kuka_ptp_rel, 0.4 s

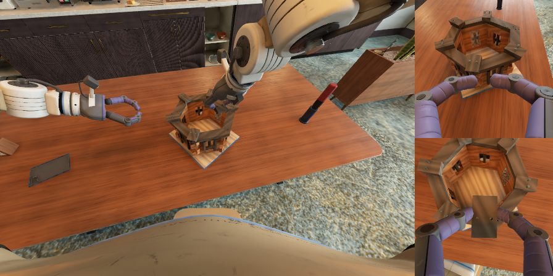R joints 138 3 -120 111 -46 5 -93, 431 -34 293, 46 19 -87, 38 -93 0, 27, tips 0 -21 145, 0 22 146. L joints 60 72 -55 116 -43 17 162, 423 220 269, 36 -79 -50, -91 -41 0, 15, tips 0 16 130, 0 -16 130. Torso joints 494. Base. Head 0 55. Camera 93 4 592, 57 0 -82, 0 -100 0

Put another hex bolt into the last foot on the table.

R: PTP_REL {A1 -0.06, A2 0.26, A3 -0.11, A4 0.10, A5 0.09, A6 -0.09, A7 -0.17}
R: GRIP(12.4)
L: PTP_REL {A1 0.15, A2 -0.26, A3 -0.02, A4 0.00, A5 -0.19, A6 -0.23, A7 0.12}
L: GRIP(14.1)
SET_base({forward -27.6, left 68.2, turn_left 2.52})
